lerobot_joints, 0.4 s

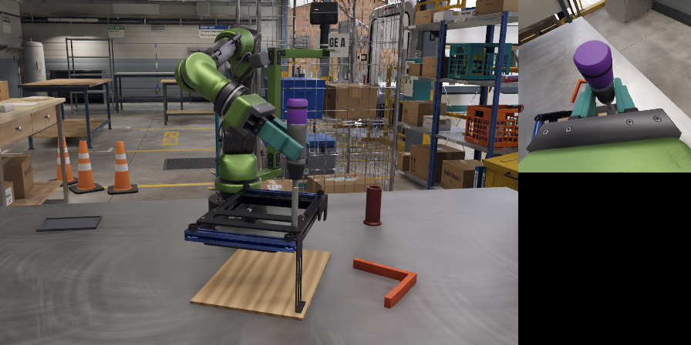R joints 43 32 -25 76 43 94 50, 421 -362 285, 79 26 -56, 32 -95 2, 35. Camera 859 -1052 431, -58 78 -22, 80 60 0
{"j1.pos": 43.0, "j2.pos": 32.5, "j3.pos": -24.9, "j4.pos": 75.9, "j5.pos": 43.3, "j6.pos": 93.8, "j7.pos": 49.6, "grip.pos": 37}

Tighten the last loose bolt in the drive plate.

{"j1.pos": 43.1, "j2.pos": 32.8, "j3.pos": -24.9, "j4.pos": 75.8, "j5.pos": 43.5, "j6.pos": 93.8, "j7.pos": 49.5, "grip.pos": 28}
